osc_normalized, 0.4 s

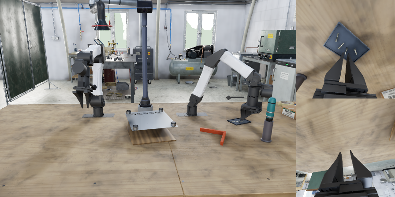R 308 -320 142, 38 -3 -92, 8 100 0, 25. L 213 562 28, 0 1 -100, -74 67 0, 11. Camera 1451 -45 502, -96 4 -27, 4 100 0

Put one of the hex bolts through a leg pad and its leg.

[0.000, 0.000, 0.000, 0.000, 0.000, 0.000, 0.32, -0.001, -0.002, -0.013, -0.007, 0.004, 0.000, 0.74]
